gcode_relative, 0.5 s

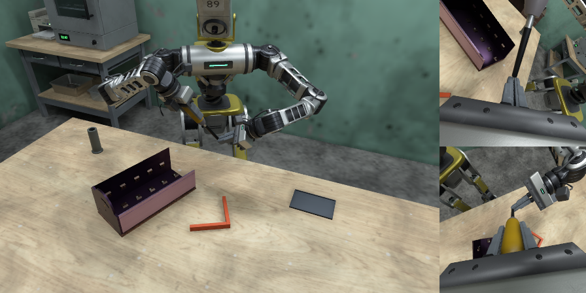R 447 -118 310, -20 54 -82, 71 65 26, 31. L 420 -25 187, -41 -73 -55, -90 24 37, 1. Base. Camera 1357 -155 824, -81 11 -58, 13 99 1

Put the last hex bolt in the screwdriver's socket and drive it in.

T1 G91 G1 X0.0 Y0.0 Z0.0 A0.0 B0.0 C0.0 S0.0
T2 G91 G1 X0.0 Y-0.1 Z-1.1 A0.0 B0.0 C0.0 S13.0
